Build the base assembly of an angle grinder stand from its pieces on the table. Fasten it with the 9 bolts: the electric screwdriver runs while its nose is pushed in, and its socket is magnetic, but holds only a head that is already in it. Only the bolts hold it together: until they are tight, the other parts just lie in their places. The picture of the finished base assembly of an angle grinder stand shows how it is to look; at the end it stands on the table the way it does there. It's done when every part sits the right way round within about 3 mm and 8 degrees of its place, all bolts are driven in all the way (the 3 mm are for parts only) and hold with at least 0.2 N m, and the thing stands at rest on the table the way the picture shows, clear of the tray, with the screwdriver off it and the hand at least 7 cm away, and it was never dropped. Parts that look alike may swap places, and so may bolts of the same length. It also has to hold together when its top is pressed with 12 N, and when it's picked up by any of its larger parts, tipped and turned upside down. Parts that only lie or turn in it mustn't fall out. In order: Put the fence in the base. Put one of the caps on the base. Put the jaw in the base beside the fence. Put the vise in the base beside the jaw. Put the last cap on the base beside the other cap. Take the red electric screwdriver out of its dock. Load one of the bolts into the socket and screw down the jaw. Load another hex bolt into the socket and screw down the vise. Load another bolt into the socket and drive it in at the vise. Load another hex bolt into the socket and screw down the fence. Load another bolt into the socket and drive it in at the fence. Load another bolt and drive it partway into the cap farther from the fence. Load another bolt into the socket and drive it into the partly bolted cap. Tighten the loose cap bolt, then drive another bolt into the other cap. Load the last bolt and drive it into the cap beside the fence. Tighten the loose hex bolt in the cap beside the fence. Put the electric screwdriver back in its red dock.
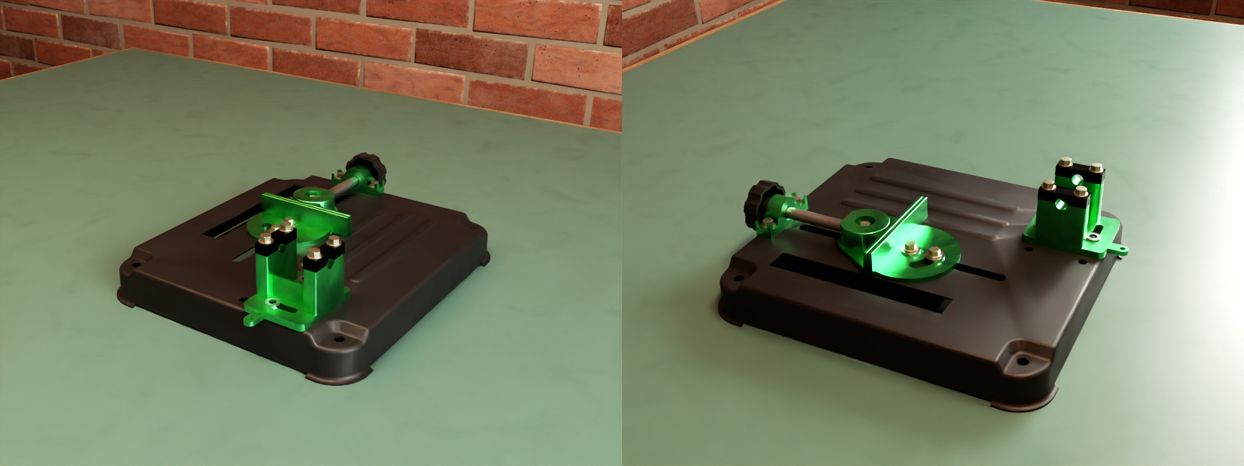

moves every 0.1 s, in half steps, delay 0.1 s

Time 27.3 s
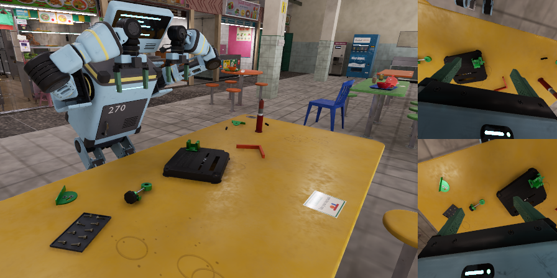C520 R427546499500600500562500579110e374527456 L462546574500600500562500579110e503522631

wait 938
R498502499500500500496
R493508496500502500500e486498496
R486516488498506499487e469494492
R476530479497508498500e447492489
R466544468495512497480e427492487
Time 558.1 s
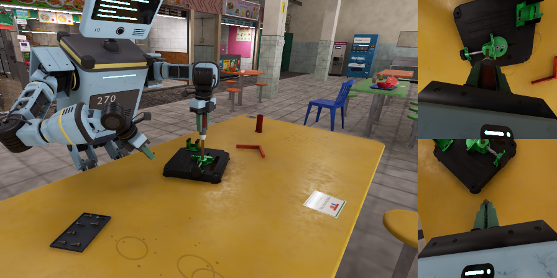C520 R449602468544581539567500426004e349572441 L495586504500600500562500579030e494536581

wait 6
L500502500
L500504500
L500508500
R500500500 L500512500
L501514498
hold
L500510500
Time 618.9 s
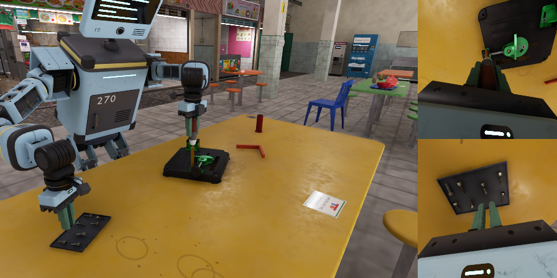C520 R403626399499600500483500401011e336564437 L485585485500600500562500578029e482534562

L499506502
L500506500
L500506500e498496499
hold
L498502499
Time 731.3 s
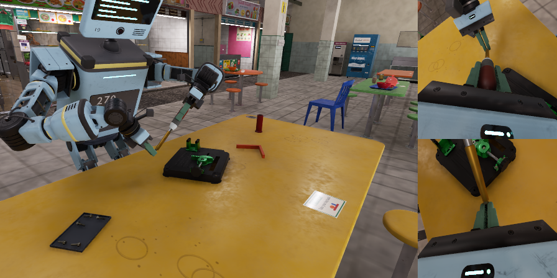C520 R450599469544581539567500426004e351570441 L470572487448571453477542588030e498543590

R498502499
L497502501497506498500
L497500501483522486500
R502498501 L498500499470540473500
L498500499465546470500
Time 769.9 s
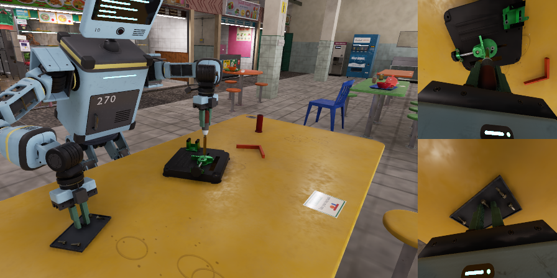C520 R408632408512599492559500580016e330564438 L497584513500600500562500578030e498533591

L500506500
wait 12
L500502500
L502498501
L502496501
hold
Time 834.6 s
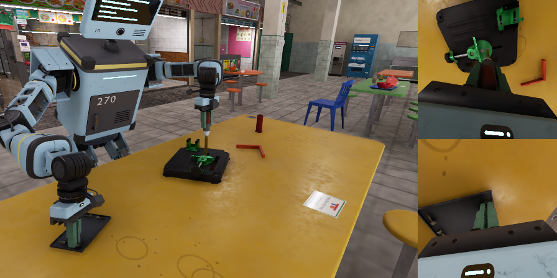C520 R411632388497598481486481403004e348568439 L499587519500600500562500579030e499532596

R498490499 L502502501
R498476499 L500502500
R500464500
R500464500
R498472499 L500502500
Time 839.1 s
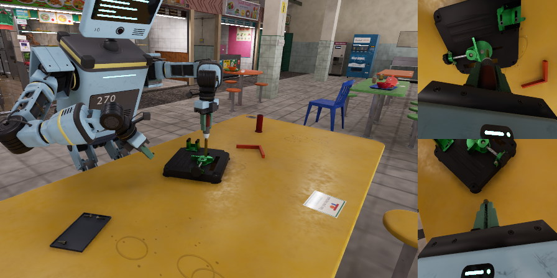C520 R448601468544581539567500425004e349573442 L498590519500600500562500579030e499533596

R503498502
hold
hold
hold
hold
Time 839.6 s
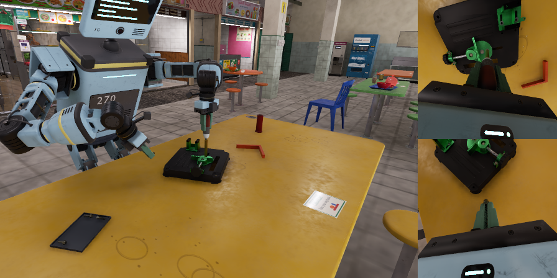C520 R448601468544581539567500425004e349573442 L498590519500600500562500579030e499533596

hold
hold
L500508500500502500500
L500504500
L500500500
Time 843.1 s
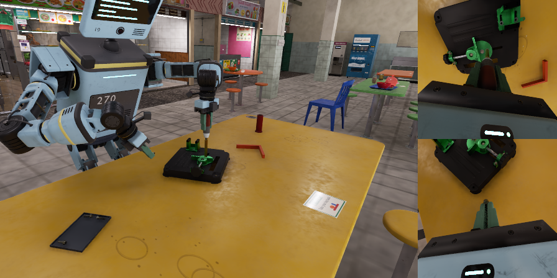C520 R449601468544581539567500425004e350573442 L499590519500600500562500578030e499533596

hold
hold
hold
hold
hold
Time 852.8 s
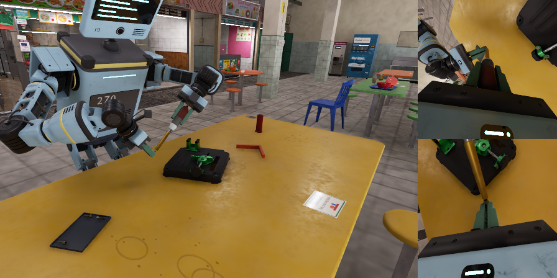C520 R449599469544581539567500425004e350573442 L470572487448571453581558498030e497549589

R503496502 L500498500514482512500e502488501
R502496501 L500498500527464525500
L500498500532454531500
R502498501 L497500501535452530500
L498500499535454530500
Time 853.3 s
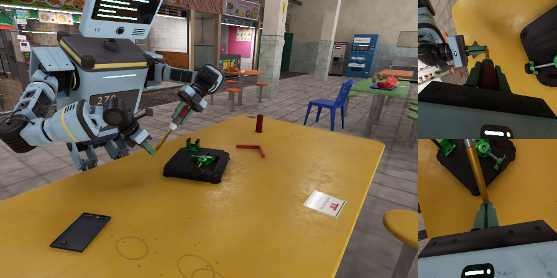C520 R450599469543581539567500425004e351572442 L470572487448571453561570537030e497546589

R502498501 L498500499534454532500e503484499
R502498501 L498500499534454532500
R503496502 L498498499535452530500
L498498499537452532500
L497500498534454532500
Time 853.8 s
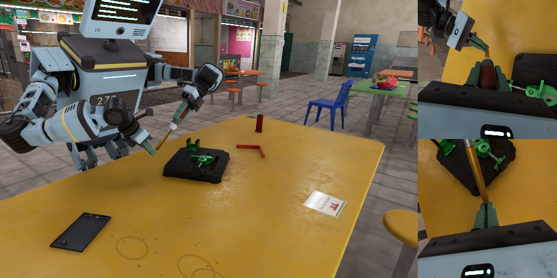C520 R450598469543581539567500425004e352573442 L470572487448571453520564575030e498543590

L497502498534454532500
L498502499533454529500
R502496504 L498502499521470519500
L498502499507490507500
hold
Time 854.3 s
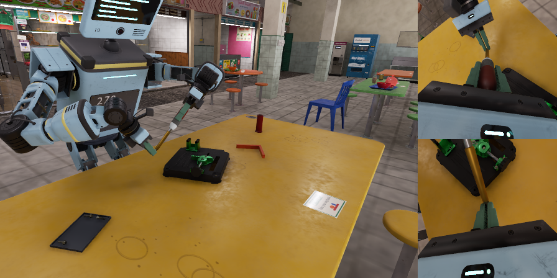C520 R450598469543581539567500425004e352573442 L470572487447571453477541588030e498541590

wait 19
R502496501
R502498501
R500498500 L498502499491512492500e500498500
R500500500 L498502499477530480500
L497502501468544472500
L497502501463548468500
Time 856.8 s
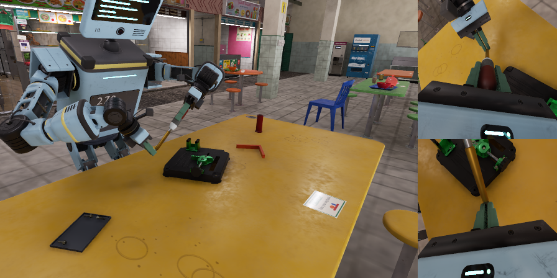C520 R450599469543581539567500425004e352573442 L470572487447571453495552585030e498542590

L499502502463548468500
R501496503 L500500500465548470500e498508499
L500500500465548470500
R498500499 L500498500466546468500
L500500500465546470500
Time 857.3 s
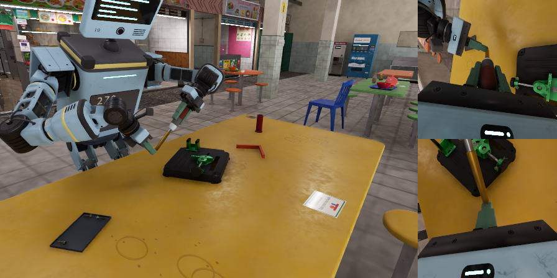C520 R450598470544581539567500425001e352573442 L470572487447571453547570553030e497545589

R500500500 L502500501463546468500
L502500501463546468500
R502498501 L500498500463546468500
L500498500473536475500e498502499
L498498499486518488500
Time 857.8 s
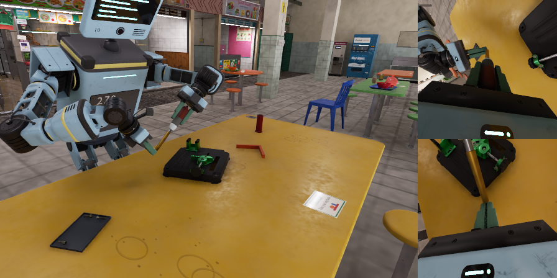C520 R450598469544581539567500425003e352573442 L470572487448571453578562507030e497549589

L500500500497504498500
L500500500
hold
hold
hold
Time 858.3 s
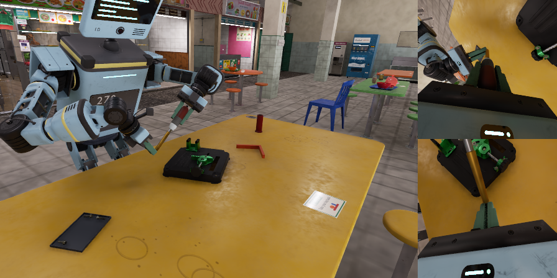C520 R450598469544581539567500425004e352572442 L470572487448571453581558498030e497548589

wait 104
R502500501500500500514
R501500503500500500503
hold
R498502499
R498502499500500500506
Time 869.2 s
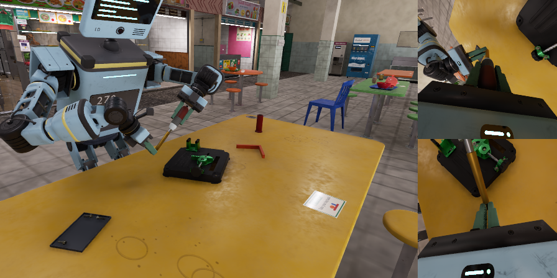C520 R451598470544581539567500425005e352572442 L470572487448571453581558498030e497548589

hold
hold
hold
R498500499500500500503
R497496498
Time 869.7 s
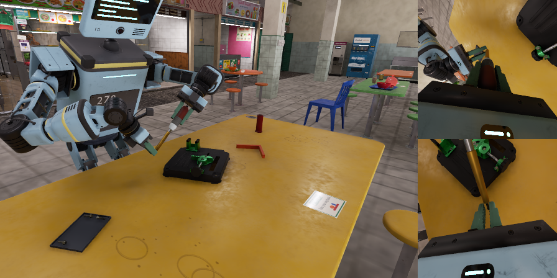C520 R450598470544581539567500425014e352572442 L470572487448571453581558498030e497548589

R496494495
R492490490500502500500
R486488481499506502500
R476490465496512507500 L501498506500498500500
R467498449495516511500 L503496514504496498500
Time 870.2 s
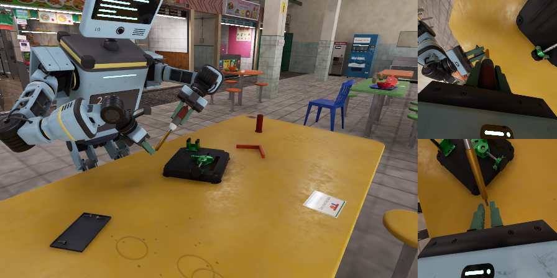C520 R448596467544581538565500424014e350571441 L470572487448571453581558498030e497548589

R459510432493524514500 L504496529511490495500
R454522421491532518503 L508494546517484492500
R447530417490534519500 L511492570524476489500
R445534413488534521500 L513490588529470486500e517450562
R445532413488536521495 L515488596533468483500
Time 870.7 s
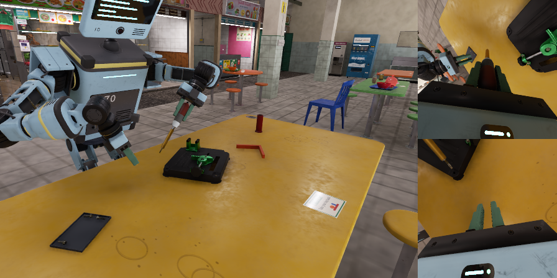C520 R435601446538591519541502409017e338566438 L472571500461582457584550520030e501540601

R445530416488536521500 L514486598534468484500
R445530416488536521500 L513484600534466484500
R445530416490534522505e486484496 L515486601535466483500e501452546
R447530414488534521500 L515488601534466484500
R448530412488536521500 L513488600534466484500
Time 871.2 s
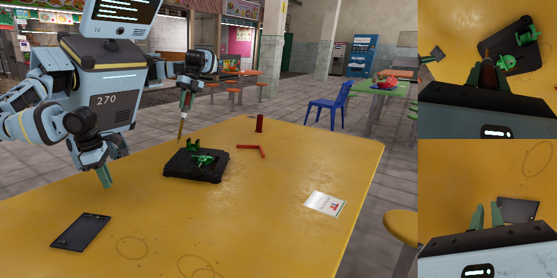C520 R420610422521598499509497400012e333563437 L475568528486597478577524559030e501528615

R447532414488536521500 L512494590530470487500
R447532414488534521500 L510500572525476488500
R449532421490532519500 L507508548517484492500
R455532430489528517500 L504512529512490496500e498494511
R466530446491522513500e516504501 L502512516
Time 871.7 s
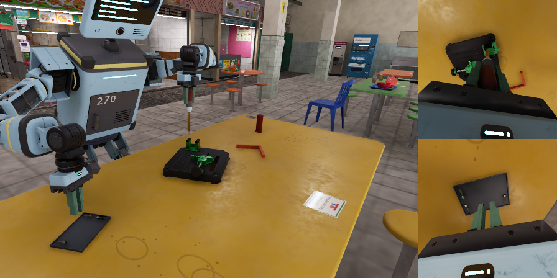C520 R406618399500599485478486404012e336563437 L478568547499600498563502578030e500524621

R477526463494516508500 L499508504
R488518478 L500504500
R494522494499502502500 L498508499
R499510497499500502500 L498502499
R500506500
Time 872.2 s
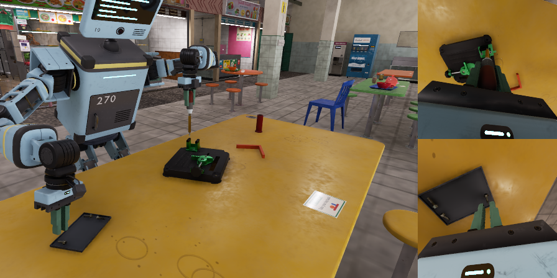C520 R401624391493598482469481407012e338564437 L478570548500600500562500578030e500524622

L500500500
R501502498
R501502498
R500502500
hold
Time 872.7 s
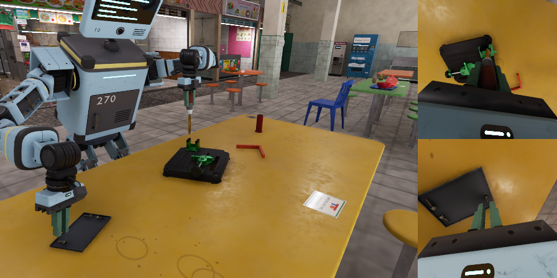C520 R402626391492598482469481407012e338565438 L478571548500600500562500578030e500524622

R500500500
hold
hold
hold
hold
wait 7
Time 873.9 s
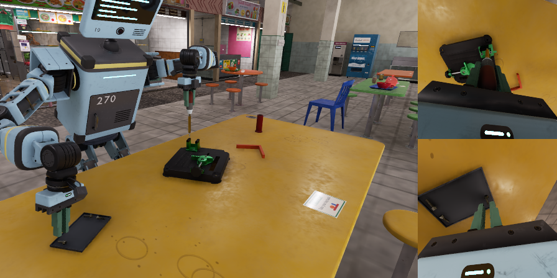C520 R402626391492598482469481407012e338565438 L478571548500600500562500578030e500524622

hold
hold
hold
hold
hold
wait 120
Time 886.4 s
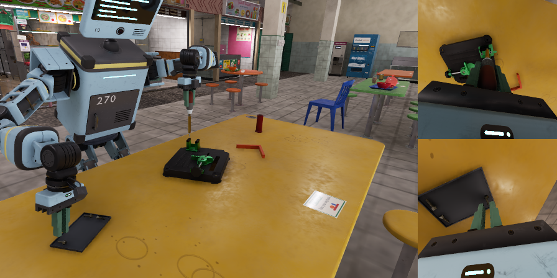C520 R402626391492598482469481407012e338565438 L478571548500600500562500578030e500524622

hold
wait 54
R498502499
R498504499 L500500500
R499510497 L500502500
R498514496 L501506498
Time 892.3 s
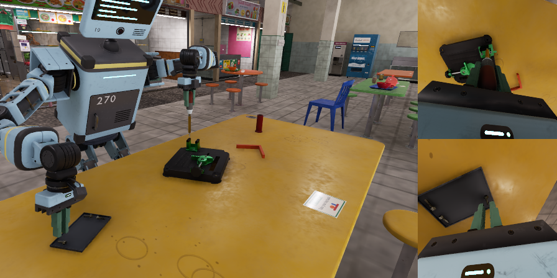C520 R401626391492598482469481407012e339565438 L478571548500600500562500578030e500524622

R498518496 L499506497
R498518496 L498504499
R498516499 L498504499
R498514499
R498510499 L500502500
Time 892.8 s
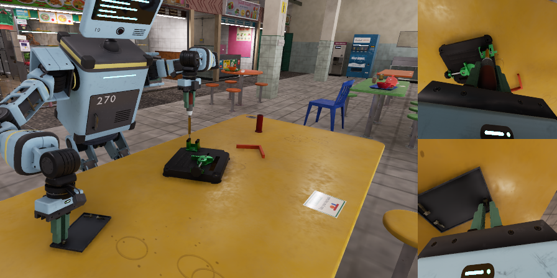C520 R401631390492598482469481407012e339566438 L478573548500600500562500578030e501525621

R500506500 L502502501
R500504500499502497500 L501502503
L499504502
R500502500500500500500
hold
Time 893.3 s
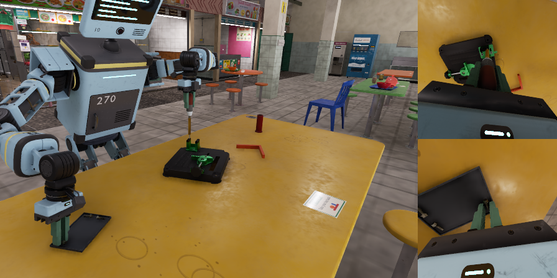C520 R401632390493598482468481407012e339567438 L478573548500600500562500578030e501525622

hold
hold
L500504500
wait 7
L500502500
L500498500
L500496500
L500494500
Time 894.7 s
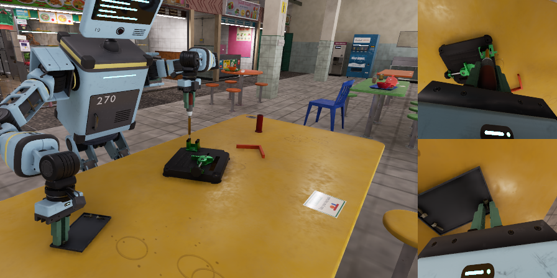C520 R401632390493598482469481407011e339567438 L478573548500600500562500578030e501525621

hold
L500500500
L500502500
L500504500
L501504498
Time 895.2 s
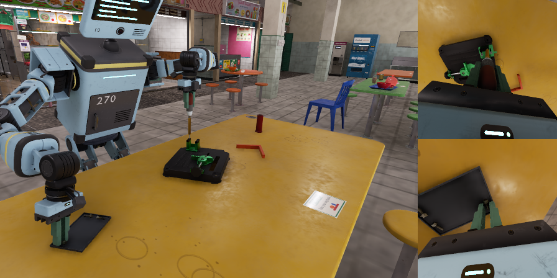C520 R401632390493598482469481407011e339567438 L478573548500600500562500578030e501525621

hold
L500502500
hold
hold
hold
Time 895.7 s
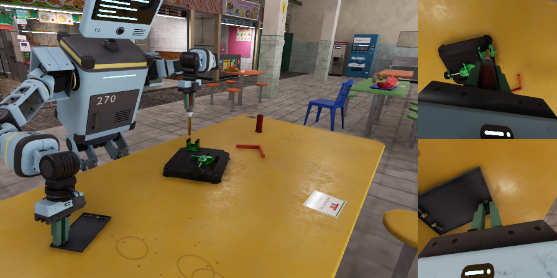C520 R401632390493598482469481407011e339567438 L478574548500600500562500578030e501526621

hold
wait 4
R500500500500500500496
L500500500
R499502497500500500495 L500504500
L500506500
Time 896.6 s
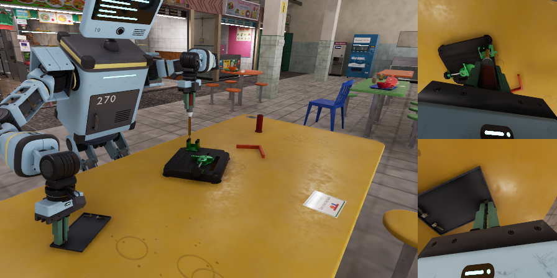C520 R401632390493598482469481407004e339567438 L478574548500600500562500578030e501526621

L498506499
L498506499
R500500500 L500506500
R500496500 L500506500
R500488500 L500504500
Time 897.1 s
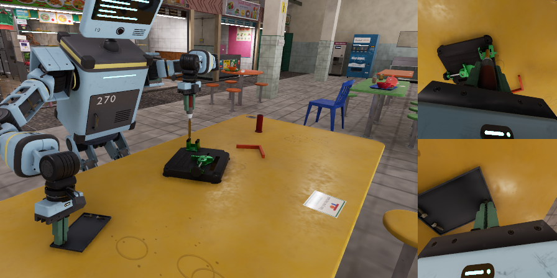C520 R401632390493598482469481407004e339567438 L478576548500600500562500578030e501527621

R500472500 L500504500
R500462500
R498466499
R499476497
R501488498
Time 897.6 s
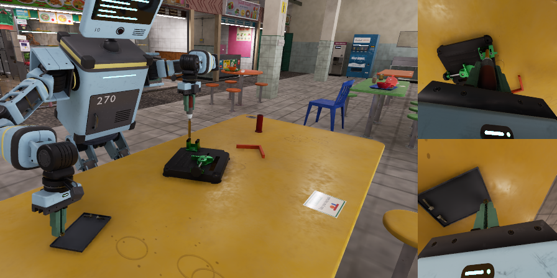C520 R401624390493598482469481407004e338564437 L478576548500600500562500578030e501527621

hold
R502500501
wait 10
R501500503
R506498509501496498500
R514494522503490495500 L501504503
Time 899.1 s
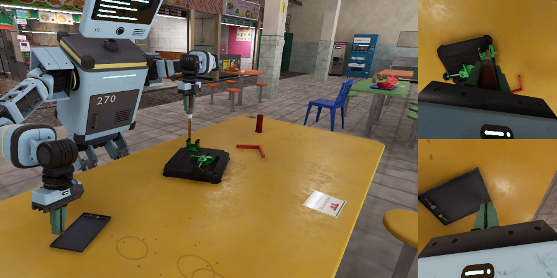C520 R401623390493598482469481407004e338564437 L478576548500600500562500578030e501527621

R526488537504484491500 L499502504
R537484553507478486500 L498502503
R547480570509470482500
R556476583510466481500 L496502499
R557476588512464479500 L497502498
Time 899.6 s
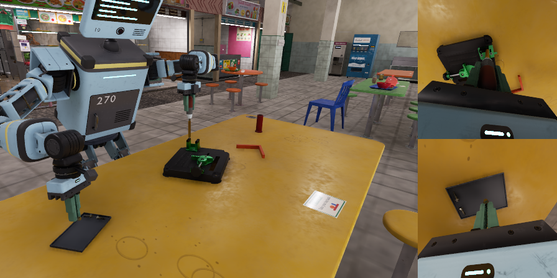C520 R409620402506599487485488402004e334564438 L478577548500600500562500578030e501527622

R556478590512464479500 L498502496502500501500
R554478589512464479500 L501502496
R553478590512464479500 L502502497
R555476591512464479500 L504502498
R556474593512464479500 L504502501
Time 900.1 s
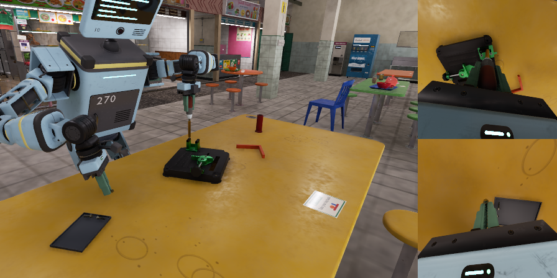C520 R426613430529596505521499402004e334566438 L478577548500600501562499578030e501527620

R556476593512464479500 L503500502
R555478591512464479500
R553476590512464479500 L501500503
R550476588510466481500 L499500502
R543478576509470482500
